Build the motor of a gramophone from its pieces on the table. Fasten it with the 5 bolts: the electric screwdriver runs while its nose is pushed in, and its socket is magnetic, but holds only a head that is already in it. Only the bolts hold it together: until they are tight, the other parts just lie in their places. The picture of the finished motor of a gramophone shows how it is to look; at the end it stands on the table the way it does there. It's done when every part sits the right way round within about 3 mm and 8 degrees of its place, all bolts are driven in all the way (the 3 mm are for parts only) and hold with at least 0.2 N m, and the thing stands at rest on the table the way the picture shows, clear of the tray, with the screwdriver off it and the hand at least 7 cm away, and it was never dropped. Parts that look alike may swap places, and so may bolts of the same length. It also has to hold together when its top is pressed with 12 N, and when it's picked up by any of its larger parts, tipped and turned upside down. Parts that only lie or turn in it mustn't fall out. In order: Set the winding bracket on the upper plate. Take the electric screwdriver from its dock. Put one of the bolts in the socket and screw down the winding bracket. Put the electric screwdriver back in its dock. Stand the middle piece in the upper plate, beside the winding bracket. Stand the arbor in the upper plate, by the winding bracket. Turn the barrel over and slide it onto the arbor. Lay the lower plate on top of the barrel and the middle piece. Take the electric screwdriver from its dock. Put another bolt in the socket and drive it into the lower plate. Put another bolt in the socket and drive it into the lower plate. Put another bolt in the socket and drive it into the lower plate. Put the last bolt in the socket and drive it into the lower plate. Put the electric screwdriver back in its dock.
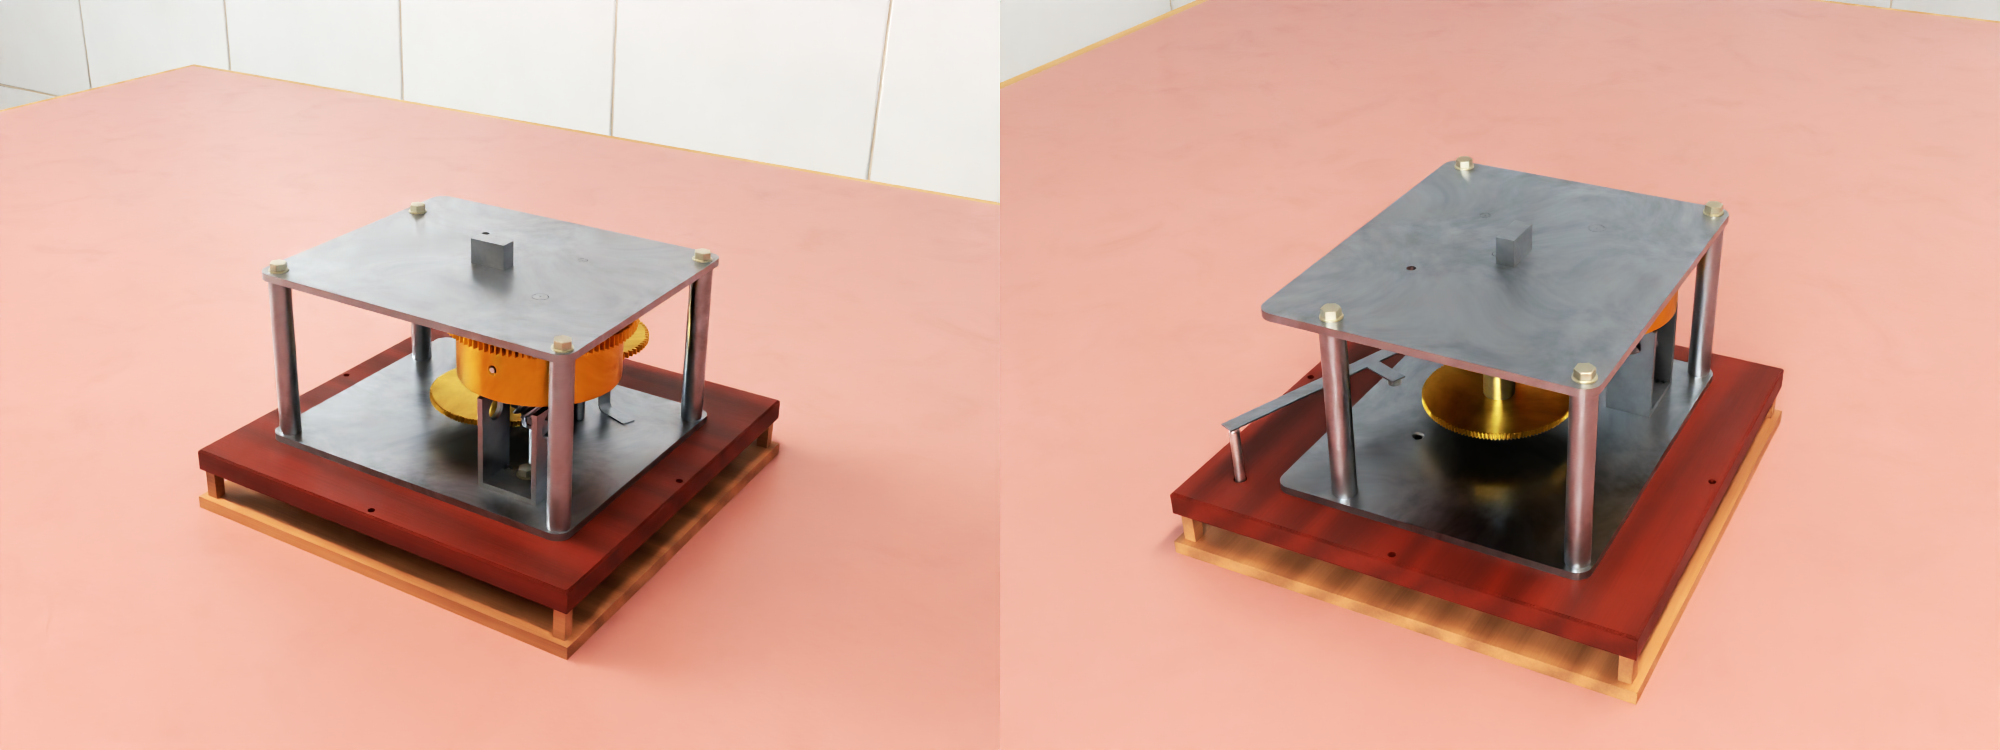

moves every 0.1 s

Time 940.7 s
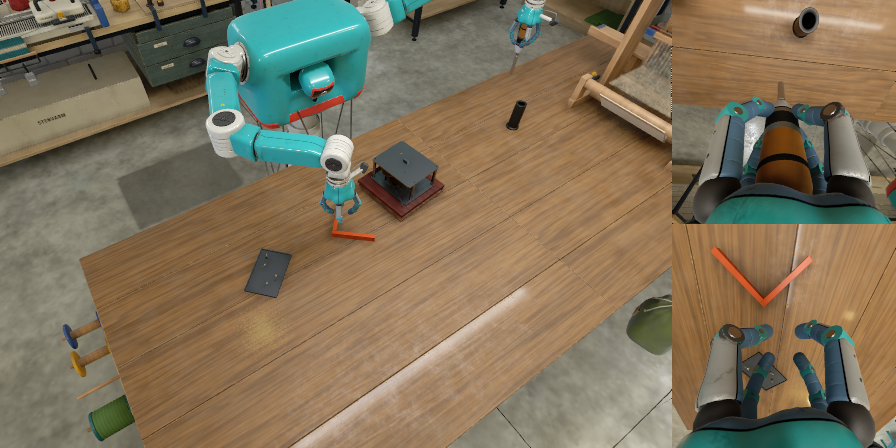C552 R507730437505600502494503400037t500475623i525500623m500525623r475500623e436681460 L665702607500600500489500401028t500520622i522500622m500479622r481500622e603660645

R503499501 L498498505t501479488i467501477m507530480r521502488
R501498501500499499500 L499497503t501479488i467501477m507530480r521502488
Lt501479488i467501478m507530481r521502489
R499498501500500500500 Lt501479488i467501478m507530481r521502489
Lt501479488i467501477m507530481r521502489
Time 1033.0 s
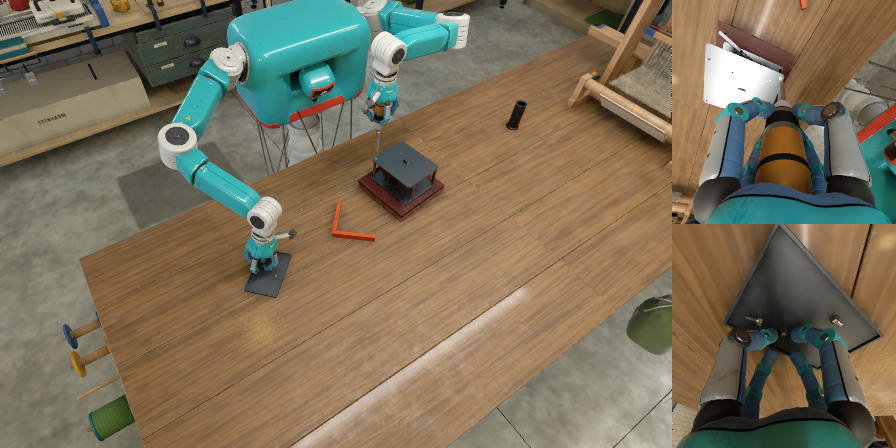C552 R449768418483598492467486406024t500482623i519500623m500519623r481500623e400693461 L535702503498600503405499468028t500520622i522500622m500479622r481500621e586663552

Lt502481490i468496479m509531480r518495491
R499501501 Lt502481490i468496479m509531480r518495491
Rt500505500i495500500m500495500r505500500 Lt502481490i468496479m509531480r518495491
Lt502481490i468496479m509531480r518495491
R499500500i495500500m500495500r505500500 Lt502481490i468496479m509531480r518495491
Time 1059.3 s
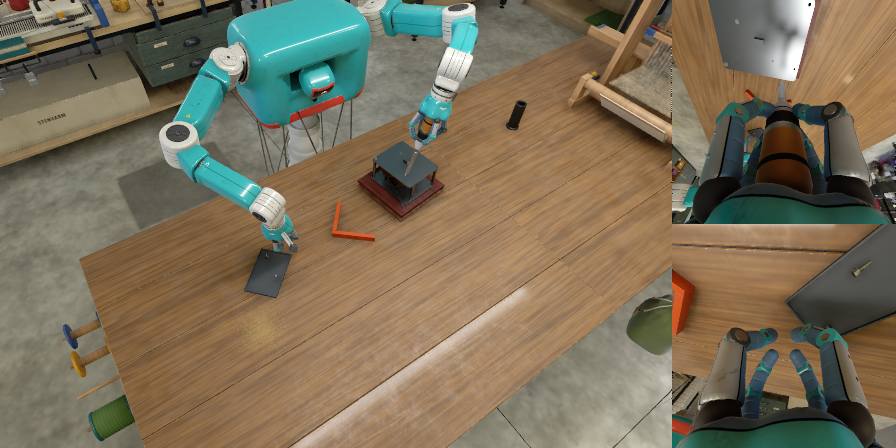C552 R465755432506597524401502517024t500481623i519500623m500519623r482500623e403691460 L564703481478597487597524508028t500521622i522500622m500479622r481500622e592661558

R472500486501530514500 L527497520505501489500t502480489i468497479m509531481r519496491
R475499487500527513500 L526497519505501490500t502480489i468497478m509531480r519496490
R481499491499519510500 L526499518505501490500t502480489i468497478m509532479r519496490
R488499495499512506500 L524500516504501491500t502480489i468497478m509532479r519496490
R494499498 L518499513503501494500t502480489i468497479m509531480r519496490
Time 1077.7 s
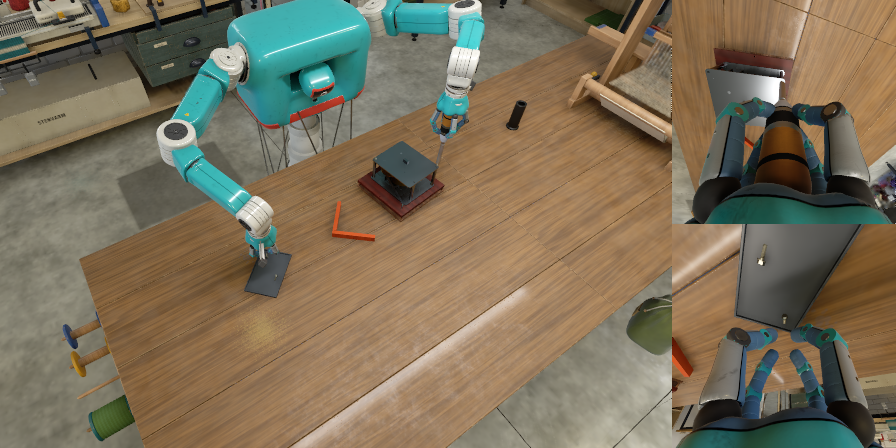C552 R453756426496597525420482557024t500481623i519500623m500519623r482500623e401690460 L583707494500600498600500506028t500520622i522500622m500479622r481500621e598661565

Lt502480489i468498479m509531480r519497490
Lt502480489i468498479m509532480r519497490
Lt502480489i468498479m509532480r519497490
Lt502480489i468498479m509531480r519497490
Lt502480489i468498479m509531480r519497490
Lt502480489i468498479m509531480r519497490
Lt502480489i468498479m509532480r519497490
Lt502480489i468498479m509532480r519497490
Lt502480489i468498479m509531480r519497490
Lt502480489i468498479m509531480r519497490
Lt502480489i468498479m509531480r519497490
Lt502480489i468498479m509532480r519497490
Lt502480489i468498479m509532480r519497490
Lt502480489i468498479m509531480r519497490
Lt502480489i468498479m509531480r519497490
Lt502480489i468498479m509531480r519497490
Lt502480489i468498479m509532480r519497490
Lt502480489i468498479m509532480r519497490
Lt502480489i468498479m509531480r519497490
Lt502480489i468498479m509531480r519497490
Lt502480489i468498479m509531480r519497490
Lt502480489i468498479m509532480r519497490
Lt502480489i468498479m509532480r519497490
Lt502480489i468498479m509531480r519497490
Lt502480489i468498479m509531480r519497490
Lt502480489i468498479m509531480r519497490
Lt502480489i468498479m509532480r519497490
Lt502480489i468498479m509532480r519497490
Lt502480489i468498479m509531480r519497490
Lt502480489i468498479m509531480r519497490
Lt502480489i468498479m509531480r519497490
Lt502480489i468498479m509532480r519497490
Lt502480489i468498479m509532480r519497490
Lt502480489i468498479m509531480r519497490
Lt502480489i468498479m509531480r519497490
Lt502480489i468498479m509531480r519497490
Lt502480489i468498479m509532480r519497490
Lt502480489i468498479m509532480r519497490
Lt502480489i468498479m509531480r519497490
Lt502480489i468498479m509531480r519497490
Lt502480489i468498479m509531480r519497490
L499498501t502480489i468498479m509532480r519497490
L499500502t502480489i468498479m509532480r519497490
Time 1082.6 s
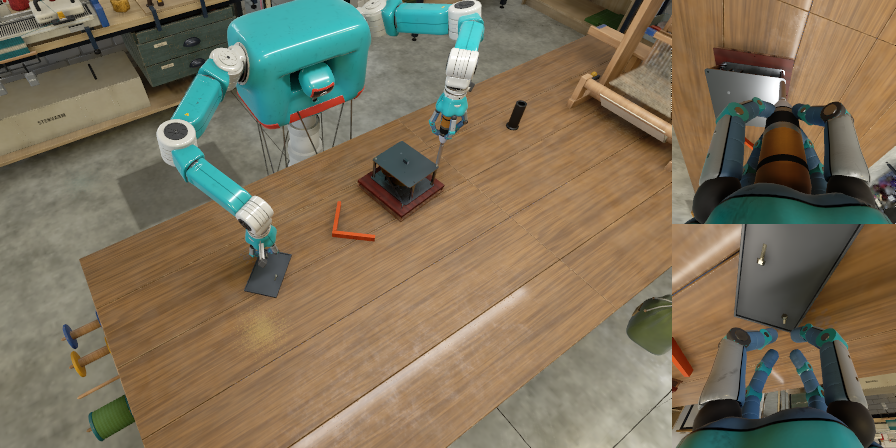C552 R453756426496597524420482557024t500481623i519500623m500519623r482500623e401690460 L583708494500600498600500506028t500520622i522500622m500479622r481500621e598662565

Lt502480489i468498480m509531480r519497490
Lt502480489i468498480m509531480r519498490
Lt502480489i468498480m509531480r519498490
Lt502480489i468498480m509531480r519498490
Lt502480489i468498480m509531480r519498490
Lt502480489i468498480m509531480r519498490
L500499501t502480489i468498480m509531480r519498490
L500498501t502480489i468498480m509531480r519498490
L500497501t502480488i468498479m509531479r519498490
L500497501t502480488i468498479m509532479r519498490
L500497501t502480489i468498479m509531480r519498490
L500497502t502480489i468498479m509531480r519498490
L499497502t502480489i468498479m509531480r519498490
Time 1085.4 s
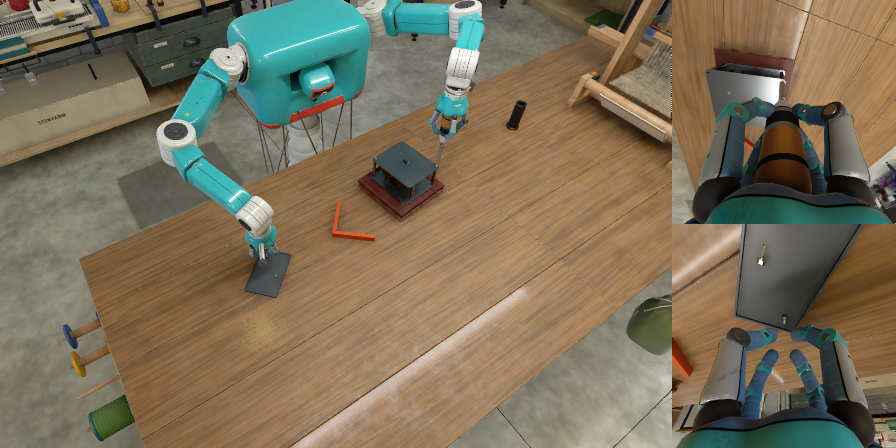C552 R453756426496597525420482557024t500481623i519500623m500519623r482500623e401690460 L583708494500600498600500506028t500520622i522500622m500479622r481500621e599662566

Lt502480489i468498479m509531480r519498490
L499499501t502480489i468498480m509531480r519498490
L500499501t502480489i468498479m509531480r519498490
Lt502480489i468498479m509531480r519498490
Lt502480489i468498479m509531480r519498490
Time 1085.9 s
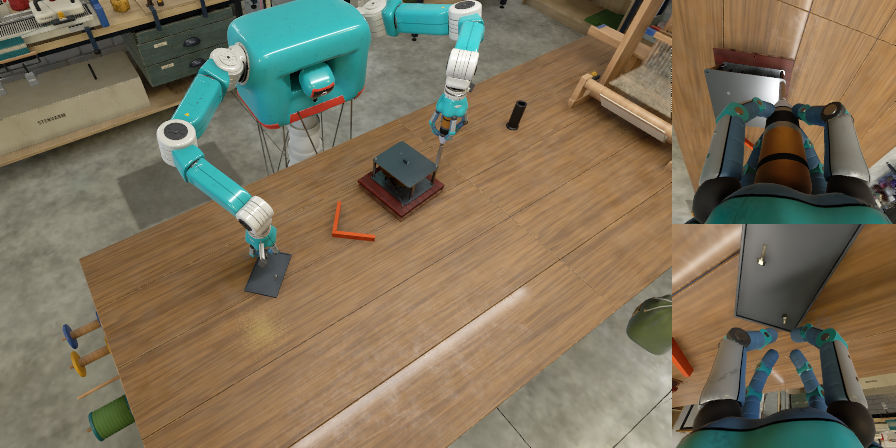C552 R453756426496597525420482557024t500481623i519500623m500519623r482500623e401690460 L583708494500600498600500506028t500520622i522500622m500479622r481500621e599662565

Lt502480489i468498479m509531480r519498490
Lt502480489i468498479m509531480r519498490
Lt502480489i468498479m509531480r519498490
Lt502480489i468498479m509531480r519498490e501509498
Lt502480489i468498479m509531480r519498490
Lt502480489i468498480m509531480r519498490
Lt502480489i468498479m509531480r519498490
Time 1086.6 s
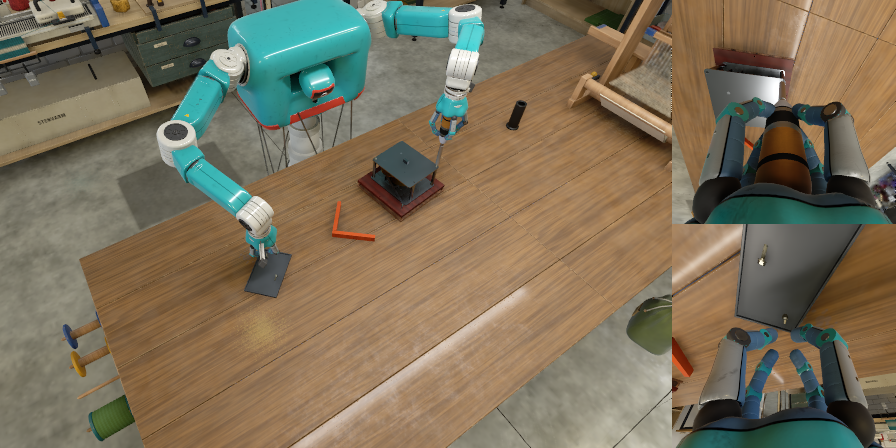C552 R453756425496597525420482557024t500481623i519500623m500519623r482500623e401690460 L583708494500600498600500506028t500520622i522500622m500479622r481500621e599664565

Lt502480489i468498479m509531480r519498490
Lt502480489i468498479m509531480r519498490
L500500501t502480489i468498479m509531480r519498490
L499501501t502480489i468498479m509531480r519498490
L499501501t502480489i468498479m509531480r519498490
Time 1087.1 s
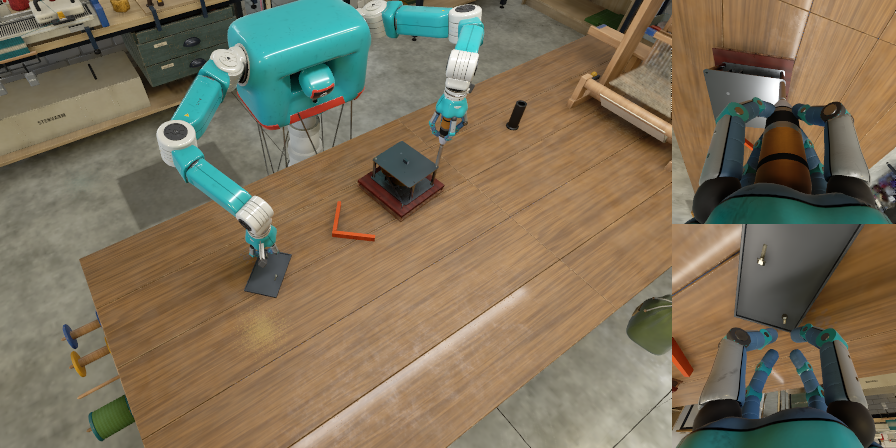C552 R453756426496597524420482557024t500481623i519500623m500519623r482500623e401690460 L583709494500600498600500506028t500520622i522500622m500479622r481500621e599665565

L499501501t502480489i468498479m509531480r519498490
L499501501t502480489i468498479m509531480r519498490
L499501501t502480489i468498479m509531480r519498490
L500502501t502480489i468498480m509531480r519498490
L500503501t502480489i468498480m509531480r519498490
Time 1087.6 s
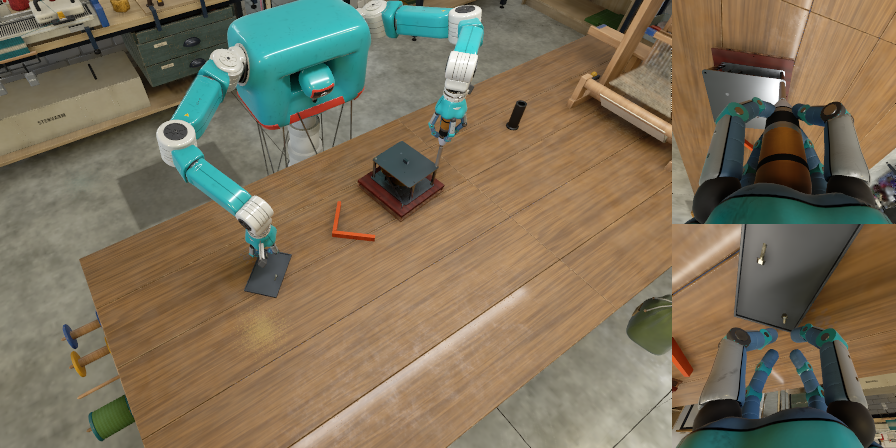C552 R452756426496597524420482557024t500481623i519500623m500519623r482500623e401690460 L583710494500600498600500506028t500520622i522500622m500479622r481500621e599665565

Lt502480489i468498480m509531480r519498490
Lt502480489i468498480m509531480r519498490
L500502501t502480489i468498480m509531480r519498490
Lt502480489i468498480m509531480r519498490
L500503501t502480489i468498480m509531481r519498490
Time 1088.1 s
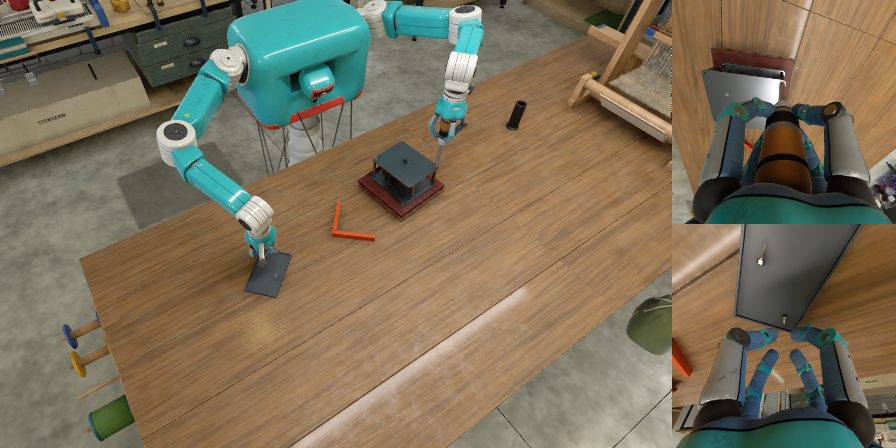C552 R452756426496597524420482557024t500481623i519500623m500519623r482500623e401690460 L583710494500600498600500506028t500520622i522500622m500479622r481500621e599666565

Lt502480489i468498480m509531481r519498490
Lt502480489i468498480m509531481r519498490
Lt502480489i468498480m509531480r519498490
Lt502480489i468498480m509531480r519498490
Lt502480489i468498480m509531481r519498490
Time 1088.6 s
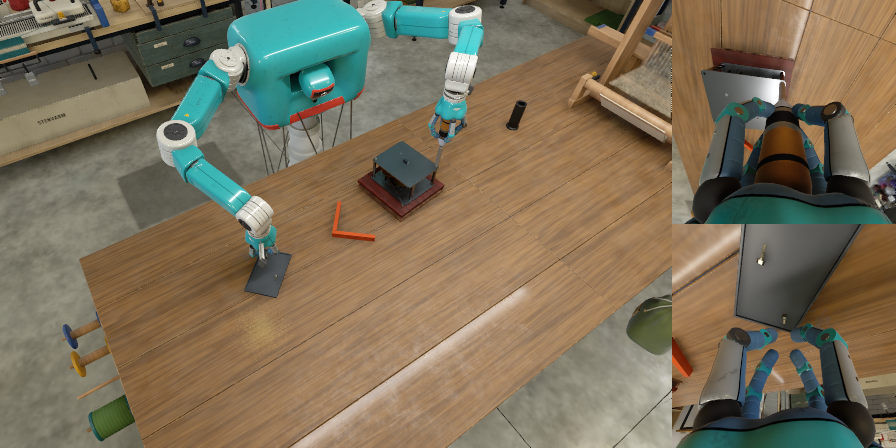C552 R452756426496597524420482557024t500481623i519500623m500519623r482500623e401690460 L583711494500600498600500506028t500520622i522500622m500479622r481500621e599666565

Lt502480489i468498480m509531481r519498490
Lt502480489i468498480m509531481r519498490
L500503501t502480489i468498479m509531480r519498490
Lt502480489i468498479m509531480r519498490
Lt502480489i468498480m509531481r519498490
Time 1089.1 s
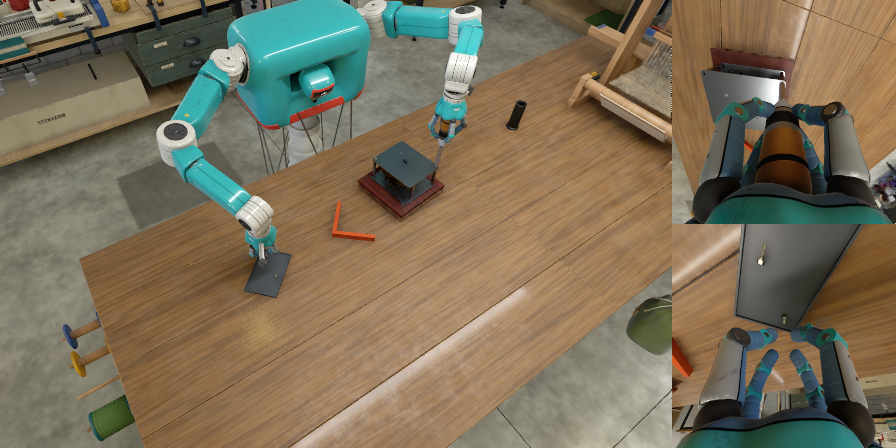C552 R452756426496597524420482557024t500481623i519500623m500519623r482500623e401690460 L583711494500600498600500506028t500520622i522500622m500479622r481500621e599666565

Lt502480489i468498480m509531481r519498490
Lt502480489i468498480m509531481r519498490
Lt502480489i468498480m509531481r519498490
Lt502480489i468498480m509531481r519498490
L499503500t502480489i468498480m509531481r519498490
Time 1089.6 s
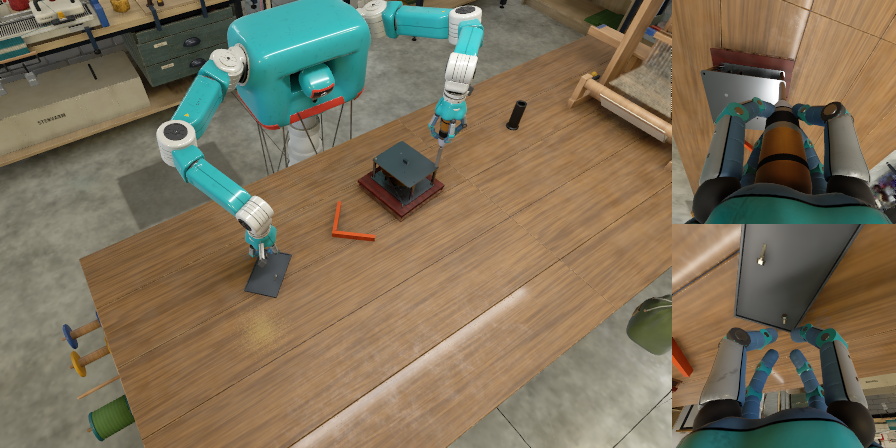C552 R452756426496597524420482557024t500481623i519500623m500519623r482500623e401690460 L583711494500600498600500506028t500520622i522500622m500479622r481500621e599666565

Lt502480489i468498480m509531481r519498490
L500502501t502480489i469498480m509531480r519498490
Lt502480489i469498480m509531480r519498490
L500502501t502480489i468498480m509531481r519498490
Lt502480489i468498480m509531481r519498490
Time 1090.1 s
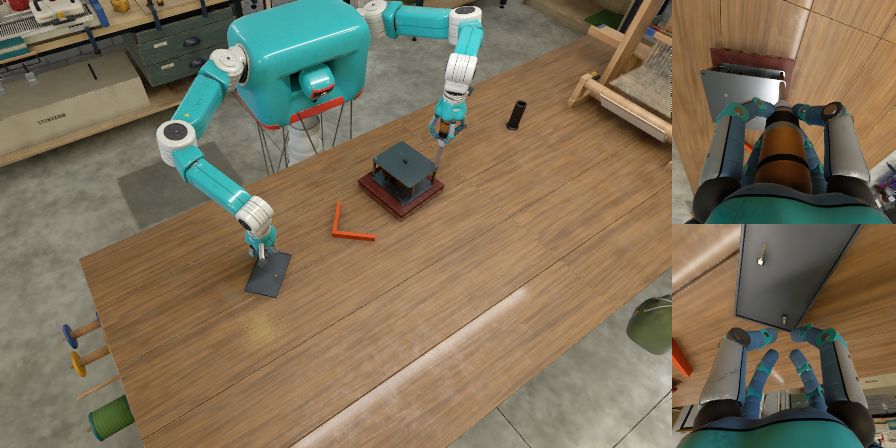C552 R452756426496597524420482557024t500481623i519500623m500519623r482500623e401690460 L583711494500600498600500506028t500520622i522500622m500479622r481500621e599666565

L500503501t502480489i468498480m509531481r519498490
Lt502480489i468498480m509531480r519498490
Lt502480489i468498480m509531480r519498490
Lt502480489i468498480m509531481r519498490
Lt502480489i468498480m509531481r519498490
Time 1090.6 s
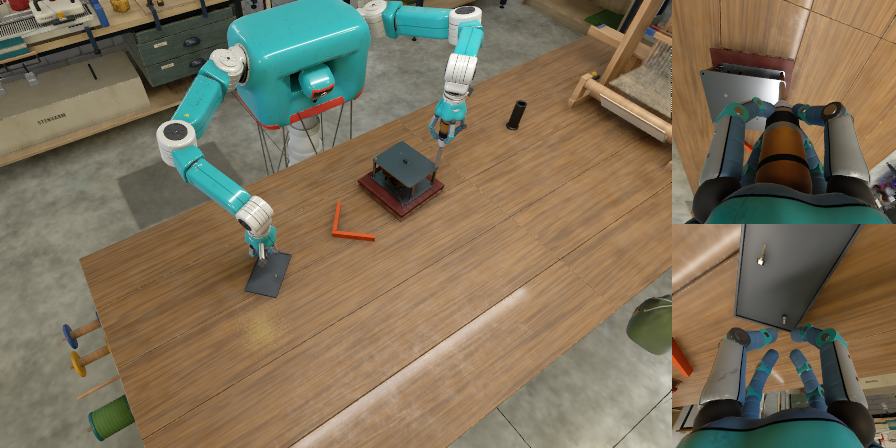C552 R452756426496597524420482557024t500481623i519500623m500519623r482500623e401690460 L583712494500600498600500507028t500520622i521500621m500479622r480500621e599666565

Lt502480489i468498479m509530481r519498490
L500503501t502480489i467498478m509531480r520498490
Lt502480489i468498479m509532480r520498490
Lt502480489i469498480m509532480r520498490
Lt502480489i469498480m509532480r520498490
Lt502480489i468498479m509531480r520498490
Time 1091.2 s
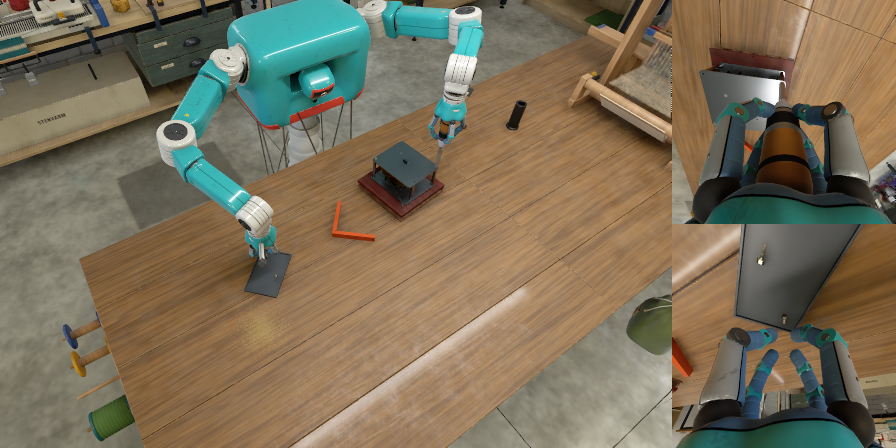C552 R452756426496597524420482557024t500481623i519500623m500519623r482500623e401690460 L583712494500600498600500506028t500520622i521500621m500479622r480500622e599666565

Lt502480489i468498479m509531480r520498490e502511498
Lt502480488i468498479m509532479r520498489
Lt502480488i468498479m509532479r520498489
Lt502480489i468498479m509531480r520498489
Lt502480489i468498479m509531480r520498489
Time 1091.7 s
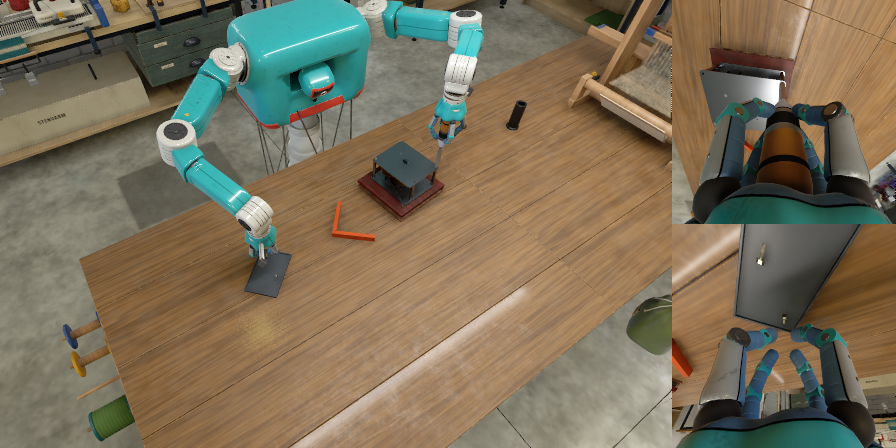C552 R452756426496597524420482557024t500481623i519500623m500519623r482500623e401690460 L583712494500600498600500506028t500521621i521500621m500479622r480500621e600669565

Lt502480489i469498480m509531480r520498490
Lt502480489i468498480m509532480r520498490
Lt502480489i468498479m509532479r520498489
Lt502480489i468498479m509532479r520498489
Lt502480489i468498480m509531480r520498490
Lt502480489i468498480m509531480r520498490
Lt502480489i468498479m509531479r520498489
Lt502480489i468498479m509532479r521498489
Lt502480489i468498480m509531480r521498489
Lt502480489i469498480m509531481r521498489
Lt502480489i469498480m509531480r521498489
Lt502480489i468498479m509531480r521498489
Lt502480489i468498479m509531480r521498489
Lt502480489i468498480m509531480r521498489
Lt502480489i469498480m509531480r521498489
L500497501t502480489i469498480m509531480r521498489
L500491501t501480489i468498479m509531480r521498489
L500484501t501480489i468498479m509531480r521498489
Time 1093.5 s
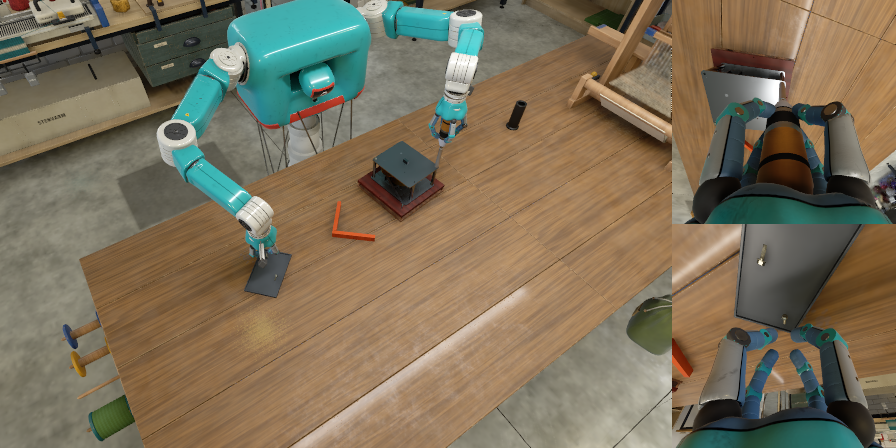C552 R453756425496597525420482557024t500481623i519500623m500519623r482500623e401690460 L583710494500600498600500506028t500521622i521500621m500479622r480500622e600668565

L498475501t501480489i468498479m509531480r521498489
L498477502t501480489i468498479m509531480r521498489
L499484501t501480489i468498479m509531480r521498489
L500491500t501480489i468498479m509531480r521498489
Lt501480489i468498479m509531480r521498489
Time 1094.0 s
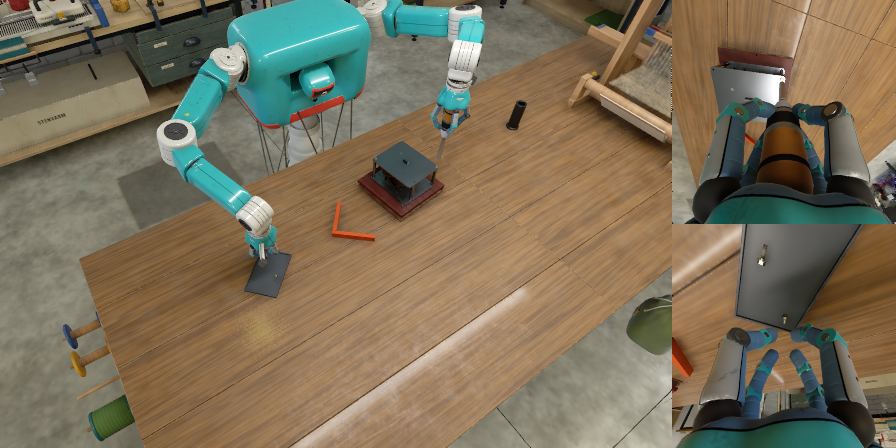C552 R453756425496597525420482557024t500481623i519500623m500519623r482500623e401690460 L583702494500600498600500506028t500521622i521500621m500479622r480500622e598664564

L499496501t501480489i468498479m508531480r521498489
Lt501480489i468498479m508531480r521498489
Lt501480489i468498479m508531480r521498489
Lt501480489i468498479m508531480r521498489
Lt501480489i468498479m508531480r521498489
Lt501480488i468498479m508531480r521498488
Lt501480488i468498479m508531480r521498488
Lt501480488i468498479m508531480r521498488
Lt501480489i468498479m508531480r521498488
Lt501480489i468498479m508531480r521498488
Lt501480489i468498479m508531480r521498488
Lt501480489i468498479m508531480r521498488
Lt501480489i468498479m508531480r521498488
Lt501480489i468498479m508531480r522498488
Lt501480489i468498479m508531480r522498488
Lt501480489i468498479m508531480r522498488
Lt501480488i468498479m508531480r522498488
Lt501480488i468498479m508531480r522498488
Lt501480489i468498479m508531480r522498488
Lt501480489i468498479m508531480r522498488
Lt501480489i468498479m508531480r522498488
Lt501480489i468498479m508531480r522498488
Lt501480489i468498479m508531480r522498488
Lt501480489i468499479m508531480r522498488
Lt501480489i468499479m508531480r522498488
Lt501480489i468499480m508531481r522498488
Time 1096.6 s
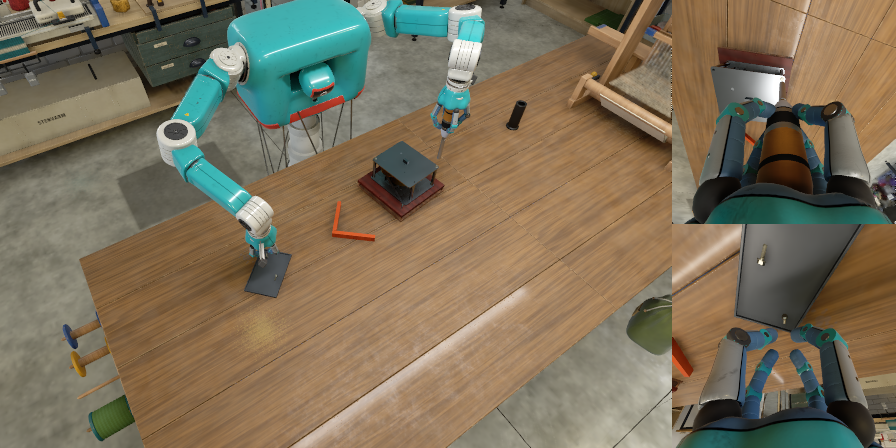C552 R453756426496597525420482557024t500481623i519500623m500519623r482500623e401690460 L583702494500600498600500506028t500521622i521500621m500479622r480500622e598664564

Lt501480489i468499480m508531481r522498488
Lt501480489i468499479m508531480r522498488
Lt501480489i468499479m508531480r522498488
Lt501480489i468499479m508531480r522498488
Lt501480489i468499479m508531480r522498488
Lt501480489i468499479m508531480r522498488
Lt501480489i468499479m508531480r522498488
Lt501480489i468499479m508531480r522498488
Lt501480489i468499479m508531480r522498488
Lt501480489i468499479m508531480r522498488
Lt501480489i468499479m508531480r522498488
Lt501480489i468499479m508531480r522498488
Lt501480489i468499479m508531480r522498488
Lt501480489i468499479m508531480r522498488
Lt501480489i468499479m508531480r522498488
Lt501480489i468499479m508531480r522498488
Lt501480489i468499479m508531480r522498487
Lt501480489i468499479m508531480r522498487
Lt501480489i468499479m508531480r522498487
Lt501480489i468499479m508531480r522498487
Lt501480489i468499479m508531480r522498487
Lt501480489i468499479m508531480r522498487
Lt501480489i468499479m508531480r522498487
Lt501480489i468499479m508531480r522498487
Lt501480489i468499479m508531480r522498487
Lt501480489i468499479m508531480r522498487
Lt501480489i468499479m508531480r522498487
Lt501480489i468499479m508531480r522499487
Lt501480489i468499479m508531480r522499487
Lt501480489i468499479m508531480r522499487
Lt501480489i468499479m508531480r522499487
Lt501480489i468499479m508531480r523499487
Lt501480489i468499479m508531480r523499487
Lt501480489i468499479m508531480r523499487
Lt501480489i468499479m508531480r523499487
Lt501480489i468499479m508531480r523499487
Lt501480489i468499479m508531480r523499487
Lt501480489i468499479m508531480r523499487
Lt501480489i468499479m508531480r523499487
Lt501480489i468499479m508531480r523499487
Lt501480489i468499479m508531480r523499487
Lt501480489i468499480m508531480r523499487
Lt501480489i468499480m508531480r523499487
Lt501480489i468499479m508531480r523499487
Lt501480489i468499479m508531480r523499487
Lt501480489i468499479m508531480r523499487
Lt501480489i468499479m508531480r523499487
Lt501480489i468499479m508531480r523499487
Lt501480489i468499479m507531480r523499487
Lt501480489i468499479m507531480r523499487
Lt501480489i468499479m507531480r523499487
Lt501480489i468499479m507531480r523499487
Lt501480489i468499479m507531480r523499487
Lt501480489i468499479m507531480r523499487
Lt501480489i468499479m507531480r523499487
Lt501480489i468499479m507531480r523499487
Lt501480489i468499479m507531480r523499487
Lt501480489i468499479m507531480r523499487
Lt501480489i468499479m507531480r523499487
Lt501480489i468499479m507531480r523499487
Lt501480489i468499479m507531480r523499487
Lt501480489i468499479m507531480r523499487
Lt501480489i468499479m507531480r523499487
Lt501480489i468499479m507531480r523499487
Lt501480489i468499479m507531480r523499487
Lt501480489i468499479m507531480r523499487
Lt501480489i468499479m507531480r523499487
Lt501480489i468499479m507531480r523499487
Lt501480489i468499479m507531480r523499487
Lt501480489i468499479m507531480r523499487
Lt501480489i468499479m507531480r523499487
Lt501480489i468499479m507531480r523499487
Lt501480489i468499479m507531480r523499487
Lt501480489i468499479m507531480r523499487
Lt501480489i468499479m507531480r523499487
Lt501480489i468499479m507531480r523499487
Lt501480489i468499479m507531480r523499487
Lt501480489i468499479m507531480r523499487
Lt501480489i468499479m507531480r523499487
Lt501480489i468499479m507531480r523499487
Lt501480489i468499479m507531480r523499487
Lt501480489i468499479m507531480r523499487
Lt501480489i468499479m507531480r523499487
Lt501480489i468499479m507531480r523499487
Lt501480489i468499479m507531480r523499487
Lt501480489i468499479m507531480r523499487
Lt501480489i468499479m507531480r523499487
Lt501480489i468499479m507531480r523499487
Lt501480489i468499479m507531480r523499487
Lt501480489i468499479m507531480r523499487
Lt501480489i468499479m507531480r523499487
Lt501480489i468499479m507531480r523499487
Lt501480489i468499479m507531480r523499487
Lt501480489i468499479m507531480r523499487
Lt501480489i468499479m507531480r523499486
Lt501480489i468499479m507531480r523499486
Lt501480489i468499479m507531480r523499486
Lt501480489i468499479m507531480r523499487
Lt501480489i468499479m507531480r523499487
Lt501480489i468499479m507531480r523499487
Lt501480489i468499479m507531480r523499487
Lt501480489i468499479m507531480r523499486
Lt501480489i468499479m507531480r523499486
Lt501480489i468499479m507531480r523499487
Lt501480489i468499479m507531480r523499487
Lt501480489i468499479m507531480r523499486
Lt501480489i468499479m507531480r523499486
Lt501480489i468499479m507531480r523499486
Lt501480489i468499479m507531480r523499487
Lt501480489i468499479m507531480r523499487
Lt501480489i468499479m507531480r523499486
Lt501480489i468499479m507531480r523499486
Lt501480489i468499479m507531480r523499486
Lt501480489i468499479m507531480r523499487
Lt501480489i468499479m507531480r523499487
Lt501480489i468499479m507531480r523499486
Lt501480489i468499479m507531480r523499486
Lt501480489i468499479m507531480r523499486
Lt501480489i468499479m507531480r523499487
Lt501480489i468499479m507531480r523499487
Lt501480489i468499479m507531480r524499486
Lt501480489i468499479m507531480r524499486
Lt501480489i468499479m507531480r524499486
Lt501480489m507531480r523499487
Lt501480489m507531480r523499487
Lt501480489i468499479m507531480r524499486
Lt501480489i468499479m507531480r524499486
Lt501480489i468499479m507531480r524499486
Lt501480489i468499479m507531480r524499486
Lt501480489i468499479m507531480r524499486
Lt501480489i468499479m507531480r524499486
Lt501480489i468499479m507531480
Lt501480489m507531480
Lt501480489m507531480
Lt501480489m507531480
Lt501480489m507531480
Lt501480489m507531480
Lt501480489m507531480
Lt501480489m507531480
Lt501480489m507531480
Lt501480489m507531480
Lt501480489m507531480
Lt501480489m507531480
Lt501480489m507531480
Lt501480489m507531480
Lt501480489m507531480
Lt501480489m507531480
Lt501480489m507531480
Lt501480489m507531480
Lt501480489m507531480
Lt501480489m507531480
Lt501480489m507531480
Lt501480489m507531480
Lt501480489m506531480
Lt501480489m506531480
Lt501480489m506531480
Lt501480489m506531480
Lt501480489m506531480
Lt501480489m506531480
Lt501480489m506531480
Lt501480489m506531480
Lt501480489m506531480
Lt501480489m506531480
Lt501480489m506531480
Lt501480489m506531480
Lt501480489m506531480
Lt501480489m506531480
Lt501480489m506531480
Lt501480489m506531480
Lt501480489m506531480
Lt501480489m506531480
Lt501480489m506531480
Lt501480489m506531480
Lt501480489m506531480
Lt501480489m506531480
Lt501480489m506531480
Lt501480489m506531480
Lt501480489m506531480
Lt501480489m506531480
Lt501480489m506531479
Lt501480489m506531479
Lt501480489m506531480
Lt501480489m506531480
Lt501480489m506531480
Lt501480489m506531480
Lt501480489m506531480
Lt501480489m506531480
Lt501480489m506531480
Lt501480489m506531480
Lt501480489m506531480
Lt501480489m506531480
Lt501480489m506531480
Lt501480489m506531480
Lt501480489m506531480
Lt501480489m506531480
Lt501480489m506531480
Lt501480489m506531480
Lt501480489m506531480
Lt501480489m506531480
Lt501480489m506531480
Lt501480489m506531480
Lt501480489m506531480
Lt501480489m506531480
Lt501480489m506531480
Lt501480489m506531480
Lt501480489m506531480
Lt501480489m506531480
Lt501480489m506531480
Lt501480489m506531480
Lt501480489m506531480
Lt501480489m506531480
Lt501480489m506531480
Lt501480489m506531480
Lt501480489m506531480
Lt501480489m506531480
Lt501480489m506531480
Lt501480489m506531480
Lt501480489m506531480
Lt501480489m506531480
Lt501480489m506531480
Lt501480489m506531480
Lt501480489m506531480
Lt501480489m506531480
Lt501480489m506531480
Lt501480489m506531480
Lt501480489m506531480
Lt501480489m506531480
Lt501480489m506531480
Lt501480489m506531480
Lt501480489m506531480
Lt501480489m506531480
Lt501480489m506531480
Lt501480489m506531480
Lt501480489m506531480
Lt501480489m506531480
Lt501480489m506531480
Lt501480489m506531480
Lt501480489m506531480
Lt501480489m506531480
Lt501480489m506531480
R499499501 Lt501480489m506531480
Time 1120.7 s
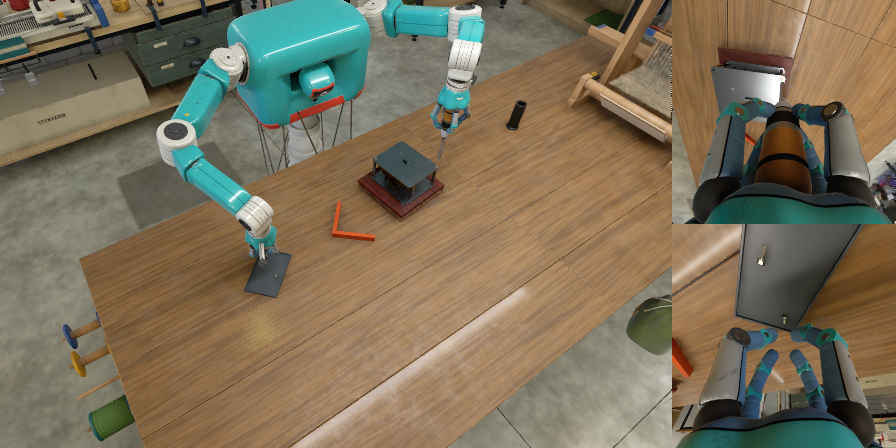C552 R453756426496597525420482557024t500481623i519500623m500519623r482500623e401690460 L583702494500600498600500506028t500521622i521500622m500479622r480500621e598664564

R499505503501501500500 Lt501480489m506531480
R498513505501502500500 Lt501480489m506531480
R499519506501503500500 Lt501480489m506531480
R499520507501503500500 Lt501480489m506531480
R499516506501502500500 Lt501480489m506531480
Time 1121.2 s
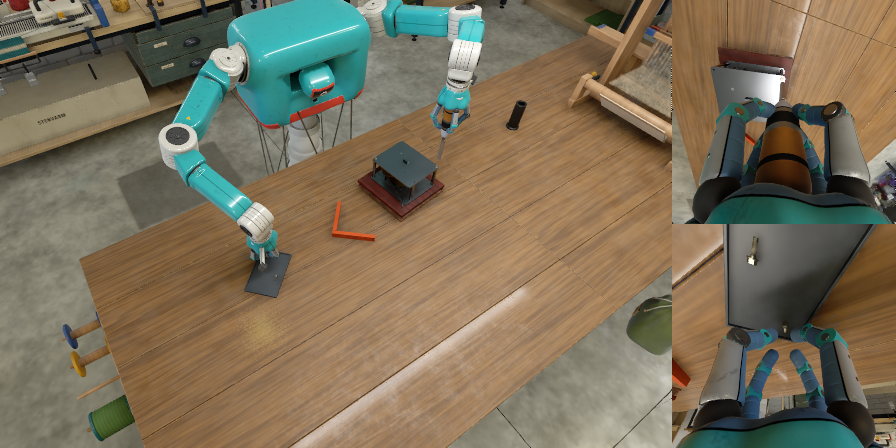C552 R452764428497596526422481560024t500481623i519500623m500519623r482500623e401694461 L583702494500600498600500506028t500521622i521500622m500479622r480500621e598664564

R498511505 Lt501480489m506531480
R499505502 Lt501480489m506531480
R499501501 Lt501480489m506531480
Lt501480489m506531480
Lt501480489m506531480
Lt501480489m506531480
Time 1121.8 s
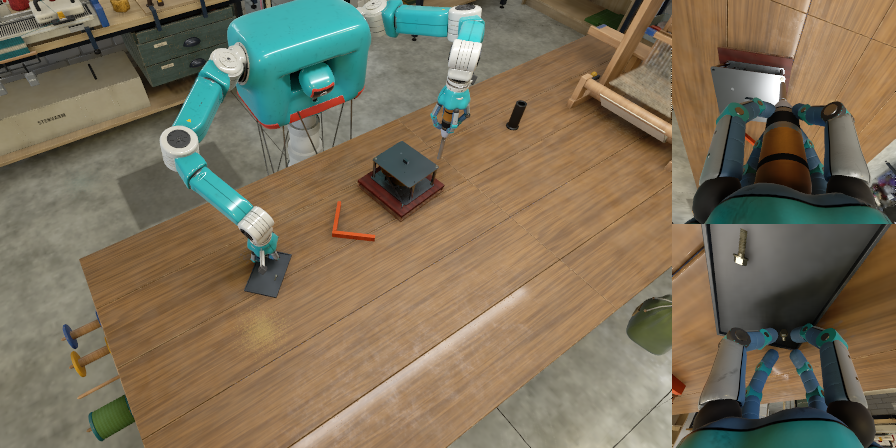C552 R452767429497596527423481560024t500481623i519500623m500519623r482500623e401695461 L583702494500600498600500506028t500521622i521500622m500479622r480500621e598664564

Lt501480489m506531480
R500498501 Lt501480489m506531480
Lt501480489m506531480
Lt501480489m506531480
Lt501480489m506531480
Lt501480489m506531480
Lt501480489m506531480
Lt501480489m506531480
Lt501480489m506531480
Lt501479489m506531480
Lt501479489m506531480
Lt501479489m506531480
Lt501479489m506531480
Lt501479489m506531480
Lt501479489m506531480
